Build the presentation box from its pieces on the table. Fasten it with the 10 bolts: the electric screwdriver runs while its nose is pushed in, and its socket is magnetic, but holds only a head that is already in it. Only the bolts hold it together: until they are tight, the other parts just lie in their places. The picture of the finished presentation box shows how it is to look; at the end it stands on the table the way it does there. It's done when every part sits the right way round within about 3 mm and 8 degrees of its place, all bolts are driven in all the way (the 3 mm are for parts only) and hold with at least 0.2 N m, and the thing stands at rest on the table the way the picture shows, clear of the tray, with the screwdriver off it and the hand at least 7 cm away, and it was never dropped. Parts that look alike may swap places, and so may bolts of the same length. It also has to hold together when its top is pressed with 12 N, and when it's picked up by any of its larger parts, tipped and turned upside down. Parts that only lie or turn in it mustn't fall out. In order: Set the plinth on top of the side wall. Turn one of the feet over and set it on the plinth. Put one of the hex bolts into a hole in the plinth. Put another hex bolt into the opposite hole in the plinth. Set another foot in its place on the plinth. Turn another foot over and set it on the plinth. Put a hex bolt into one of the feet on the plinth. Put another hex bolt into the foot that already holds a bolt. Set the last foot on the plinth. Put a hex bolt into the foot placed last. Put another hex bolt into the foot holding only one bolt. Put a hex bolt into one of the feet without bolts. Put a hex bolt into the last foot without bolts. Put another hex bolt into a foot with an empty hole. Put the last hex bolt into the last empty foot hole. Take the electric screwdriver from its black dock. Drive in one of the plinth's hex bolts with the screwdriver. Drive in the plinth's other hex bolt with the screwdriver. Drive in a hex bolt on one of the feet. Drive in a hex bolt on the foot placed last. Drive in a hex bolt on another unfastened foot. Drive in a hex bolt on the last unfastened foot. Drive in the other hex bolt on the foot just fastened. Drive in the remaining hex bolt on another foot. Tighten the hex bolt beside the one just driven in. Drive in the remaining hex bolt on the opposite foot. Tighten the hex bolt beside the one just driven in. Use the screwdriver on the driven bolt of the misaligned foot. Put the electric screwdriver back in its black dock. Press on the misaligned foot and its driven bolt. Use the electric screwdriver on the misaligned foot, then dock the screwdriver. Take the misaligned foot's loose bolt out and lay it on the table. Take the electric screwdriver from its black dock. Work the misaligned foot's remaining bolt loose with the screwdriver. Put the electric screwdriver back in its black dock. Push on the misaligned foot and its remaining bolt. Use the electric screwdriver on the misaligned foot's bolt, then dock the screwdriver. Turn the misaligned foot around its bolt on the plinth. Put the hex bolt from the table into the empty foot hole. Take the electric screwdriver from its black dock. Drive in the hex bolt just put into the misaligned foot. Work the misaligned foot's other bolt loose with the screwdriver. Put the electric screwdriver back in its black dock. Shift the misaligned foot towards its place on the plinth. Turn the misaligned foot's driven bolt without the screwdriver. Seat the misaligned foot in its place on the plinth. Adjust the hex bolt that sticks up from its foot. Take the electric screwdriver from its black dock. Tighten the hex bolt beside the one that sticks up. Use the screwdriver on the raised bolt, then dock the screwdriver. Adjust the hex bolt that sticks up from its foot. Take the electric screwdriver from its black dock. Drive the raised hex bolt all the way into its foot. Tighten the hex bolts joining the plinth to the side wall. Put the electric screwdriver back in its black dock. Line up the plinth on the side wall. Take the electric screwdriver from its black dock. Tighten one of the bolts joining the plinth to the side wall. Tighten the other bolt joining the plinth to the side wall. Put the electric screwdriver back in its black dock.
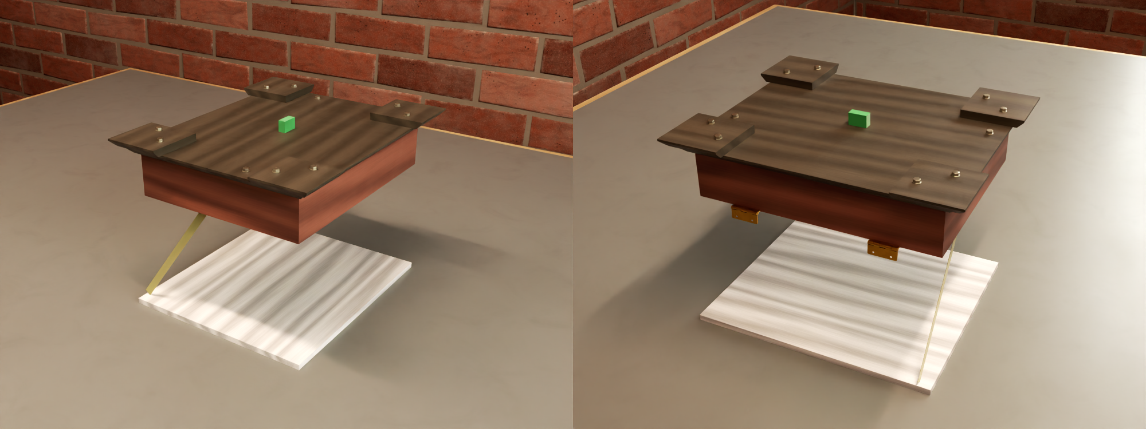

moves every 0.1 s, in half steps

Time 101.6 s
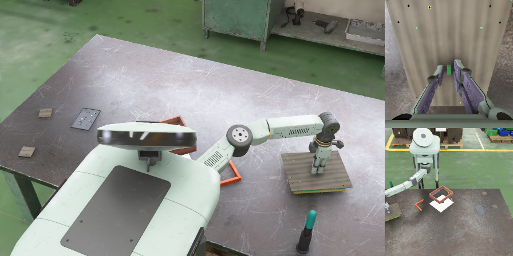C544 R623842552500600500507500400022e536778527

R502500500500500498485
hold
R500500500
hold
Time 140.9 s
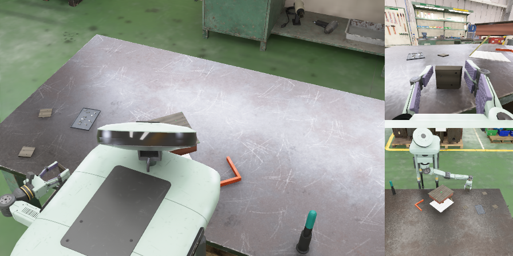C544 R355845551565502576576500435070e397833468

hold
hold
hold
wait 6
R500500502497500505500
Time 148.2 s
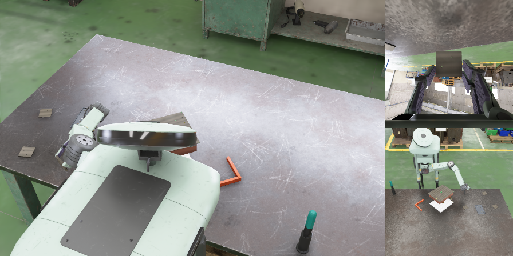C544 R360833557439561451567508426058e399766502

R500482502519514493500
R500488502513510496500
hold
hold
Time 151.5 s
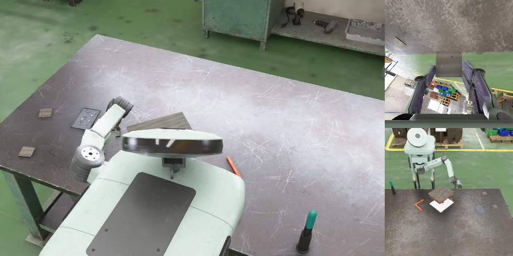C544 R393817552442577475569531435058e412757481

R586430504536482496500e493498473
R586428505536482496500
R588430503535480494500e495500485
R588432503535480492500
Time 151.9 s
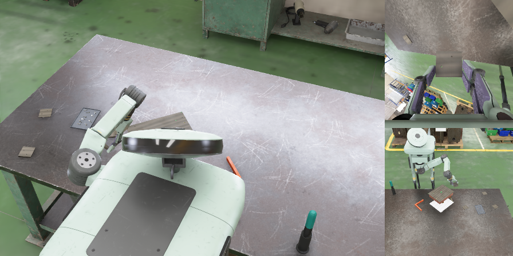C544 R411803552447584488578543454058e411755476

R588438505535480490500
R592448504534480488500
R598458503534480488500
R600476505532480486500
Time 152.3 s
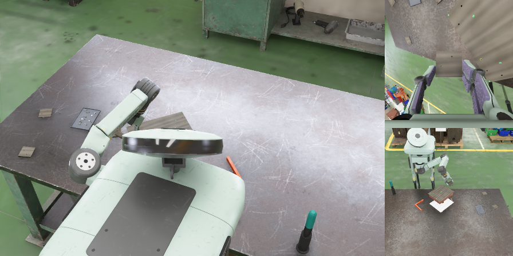C544 R430792553454589503586545477058e412753475

R607488506532478484500e503502520
R607496506532478484500
R611498507531478482500
R613500507531480480500
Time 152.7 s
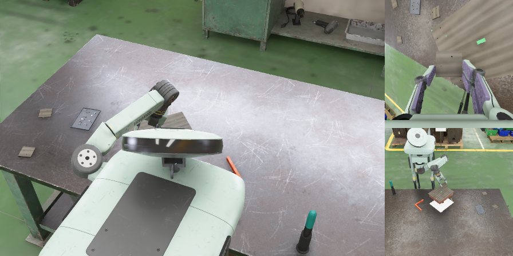C544 R452791554462591517592538500058e413752479

R613500507529480481500e513506540
R615502507529478479500e515512550
R611506507527478479500
R611514507528480477500
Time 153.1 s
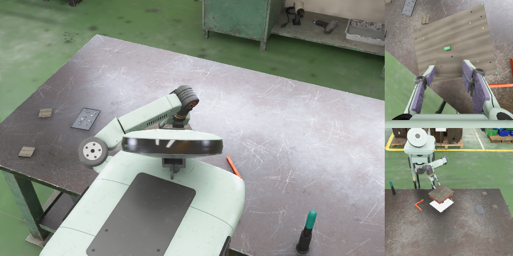C544 R475792555471591530595523521058e417753488

R609524506526480475500
R598532505524482476500
R582538504521484480500
R562538504516490485500
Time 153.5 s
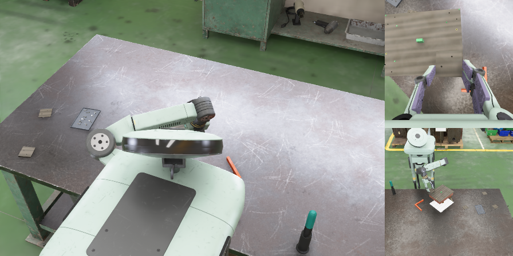C544 R494799556480589542593504535058e422752497

R541534501508494488500
R520526501505496493500
R508516501
hold
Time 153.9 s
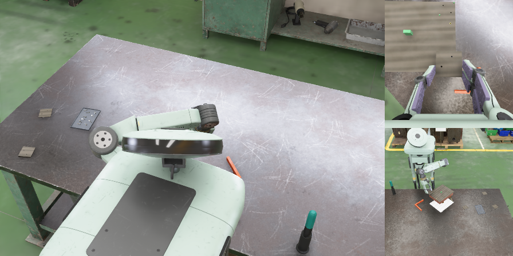C544 R498803556483588544593499538058e423753500

hold
R498500500
hold
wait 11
R500502500
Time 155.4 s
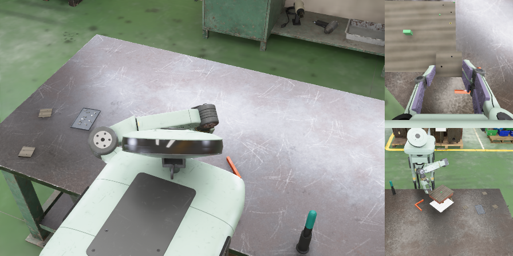C544 R498803556483588544593500537058e423753500

R500504500
R500506500502500500500
R500508500
R498510500502500500500
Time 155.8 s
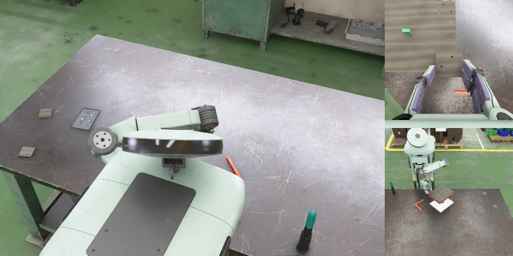C544 R498805556483588545593499538058e423753500

R500510500
R500508498
R500506498
R500504500
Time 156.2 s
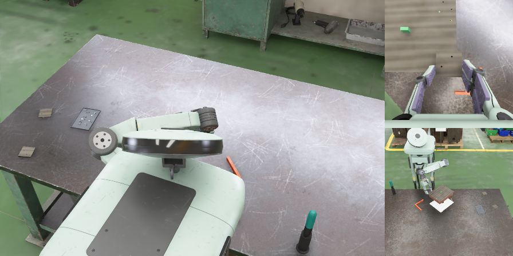C544 R498806556483587546593499537058e422754500

hold
hold
R500502500500500500500
hold
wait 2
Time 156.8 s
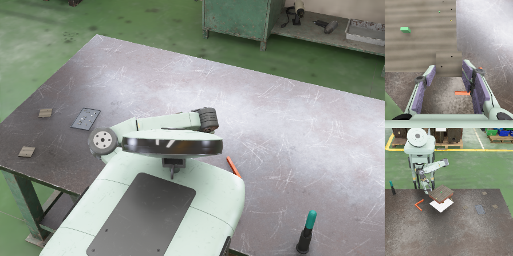C544 R498806556482587546593499537058e423754500

R500502500500500500515
R500502500500500500507
hold
hold
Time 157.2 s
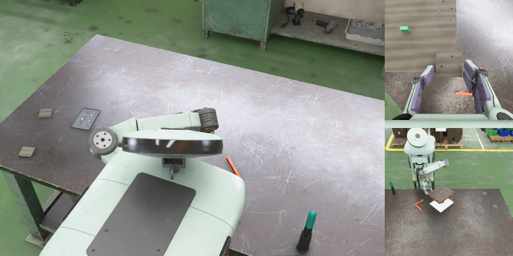C544 R498807556482587546593499537065e423754500

hold
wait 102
R500496500
R500490502
R500476502
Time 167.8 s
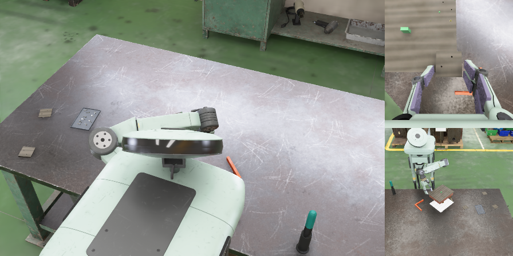C544 R498806556482587546593499537065e423753500

R502460500
R502448498e503488495
R500440500e501506508
R498446500e501518518
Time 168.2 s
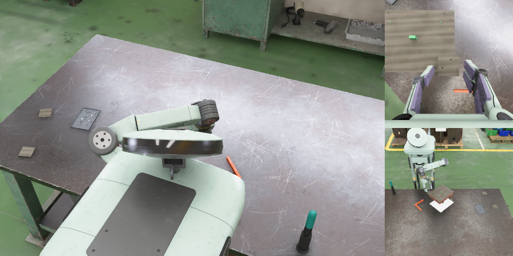C544 R498796556482587546593499537065e423752500

R498460500
R500474500
R500488500
hold
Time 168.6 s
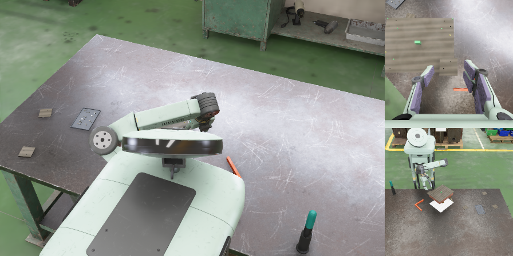C544 R498789556482587546593499537065e424753501

hold
hold
hold
B500502500
B499505500
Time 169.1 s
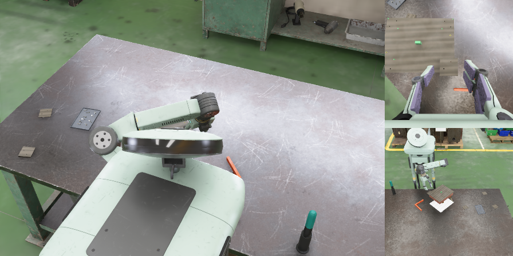C544 R498790556482587546593499537065e424753501

B498508500
B497511500
B497514500
B497517500
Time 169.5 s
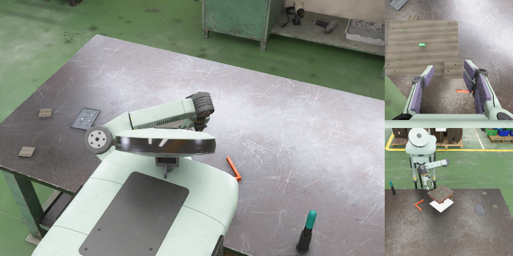C544 R493790557482587546593499537065e420753502

B496520500
B495522500
B495524500
B495527500
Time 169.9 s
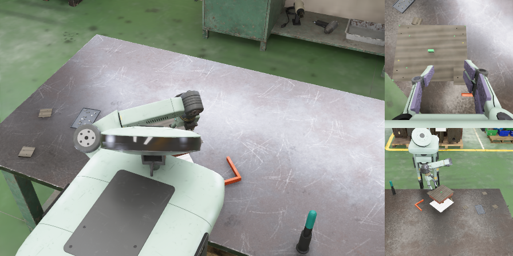C544 R483790559482587546593499537065e411753504

B494530500
B493532500
B493534500
B492537500
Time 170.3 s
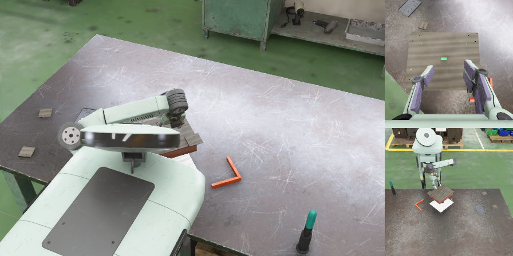C544 R470790561482587546593499537065e398753506

B492539500
B492541500
B492542500
B491544500
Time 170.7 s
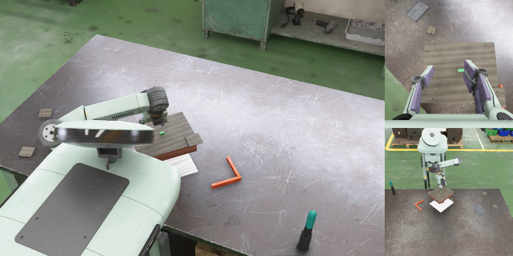C544 R453790565482587546593499537065e381753509

B490544500
B490545500
B490547500
B491548500
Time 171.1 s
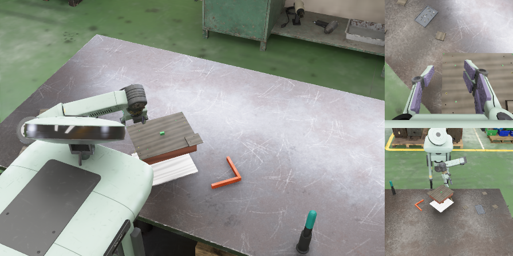C544 R434790568482587546593499537065e362753513

B491548500
B490548500
B489548500
B490547500
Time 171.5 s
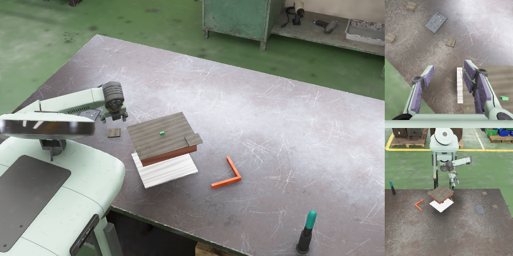C544 R414790572482587546593499537065e342753517

B490548500
B490548500
B490548500
B491546500
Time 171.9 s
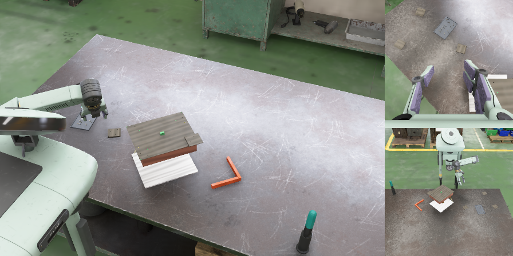C544 R394790576482587546593499537065e323753521

B491544500
B491544500
B491543500
B492541500
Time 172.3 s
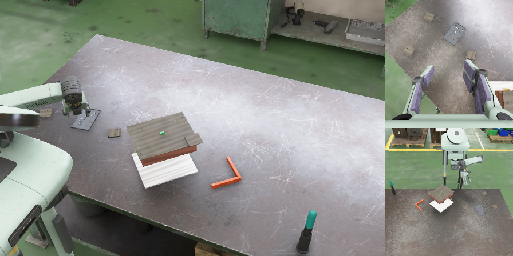C544 R376790580482587546593499537065e304753524

B492539500
B492537500
B492535500
B493534501
